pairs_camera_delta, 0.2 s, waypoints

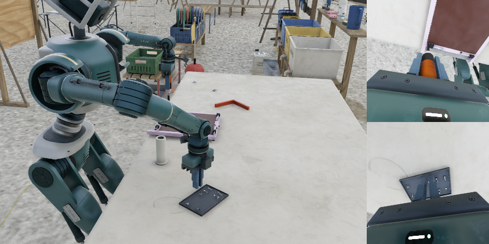R 48 208 1242, 0 91 41, 68 -30 67, 9. L -73 -179 1816, -1 91 41, -17 40 -90, 30. Base. Camera 738, 1 -91 -41

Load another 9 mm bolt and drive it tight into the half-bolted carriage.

R: position x=+0 y=+0 z=+0 grip=+1 | L: position x=+0 y=-1 z=+0 grip=-30
